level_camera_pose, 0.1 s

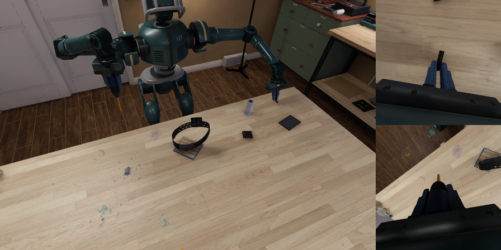R -312 557 763, -1 100 0, 100 1 3, 38. L 562 884 1089, 18 98 -12, -96 15 -24, 10. Base. Camera 1691, 0 72 69, 100 0 0
R422639441499600500600501503038 L641721522518598488404515476010 B500500500

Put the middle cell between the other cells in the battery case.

R422639441499600500600501503028 L632715516516598489404514477008
